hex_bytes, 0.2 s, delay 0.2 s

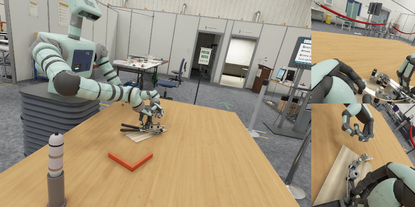R -5 406 862, -2 100 0, 89 1 46, 3, tips 12 32 104, 20 48 105, 5 48 105. L 42 395 974, -39 50 -77, -89 0 46, 5, tips 15 -27 90, 15 -52 92, 5 -36 62. Base. Camera 449, 4 30 95, 99 -14 0

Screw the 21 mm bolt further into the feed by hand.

8028057FF7F780FC9AFE9800800800800800800800800800800800800800800800F27800800800800800800800800800800800800
